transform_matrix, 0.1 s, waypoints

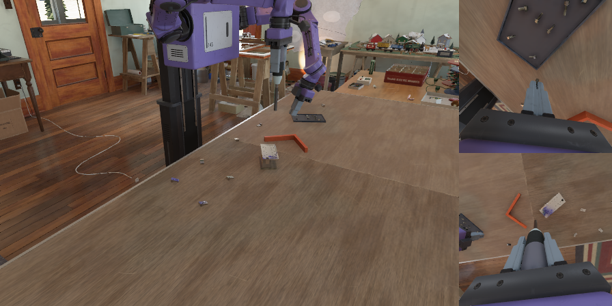R 485 -165 311, 1 0 -100, 2 -100 0, 34. L 427 149 52, -30 -18 -94, 82 -55 -16, 2. Base. Camera 942 -1136 524, -50 74 -45, 83 55 0
right matrix: 1.000 0.017 0.007 0.485 0.017 -1.000 0.004 -0.165 0.007 -0.004 -1.000 0.311; gripper: 0.034
left matrix: 0.487 0.820 -0.303 0.427 0.816 -0.550 -0.179 0.149 -0.313 -0.160 -0.936 0.052; gripper: 0.002
base: 0.000 0.000 0.000

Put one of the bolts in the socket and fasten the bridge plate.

right matrix: 1.000 0.021 0.002 0.485 0.021 -1.000 0.000 -0.165 0.002 0.000 -1.000 0.312; gripper: 0.024
left matrix: 0.248 0.899 -0.361 0.430 0.903 -0.350 -0.250 0.127 -0.351 -0.264 -0.898 0.056; gripper: 0.000
base: -0.001 0.000 0.000
